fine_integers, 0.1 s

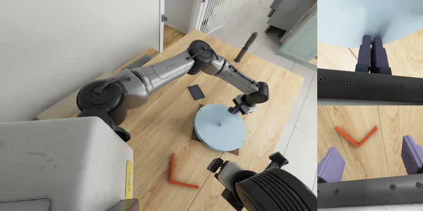R 363 38 274, 13 11 -98, 64 -77 0, 94. L 629 345 67, 0 0 -100, -20 98 0, 5. Base. Camera 165 66 679, 4 49 -87, 100 -8 0
36256,3804,27421,-28846,-10502,-2556,9400,62892,34530,6678,3174,-31243,58,450,0,0,0

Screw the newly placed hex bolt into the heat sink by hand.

36216,3806,27383,-28847,-10502,-2556,9400,62787,34546,6578,1124,-31381,57,1550,-1,-5,-2
